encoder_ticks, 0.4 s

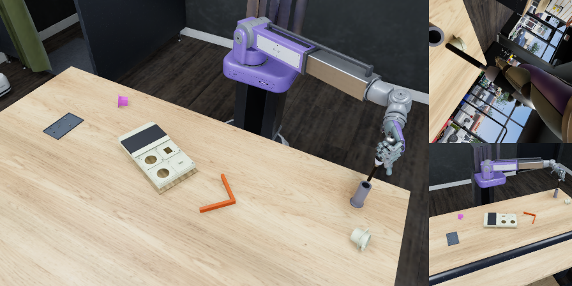R joints -63 96 246 -71 -64 -9, 593 622 265, 77 -58 -25, 58 81 -10, 0, tips 65 96 79, 21 44 85, 5 35 81, -11 33 77, -28 41 74. Torso joints 530. Base. Camera 1429 524 1021, -63 -33 -71, -47 88 1
1330,3138,246,1246,1317,1942,0,65,96,79,21,44,85,5,35,81,-11,33,77,-28,41,74,530,0,0,2048

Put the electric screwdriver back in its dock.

1311,3129,252,1246,1325,1953,0,65,95,80,21,42,81,5,34,75,-11,32,72,-28,40,73,530,0,0,2048
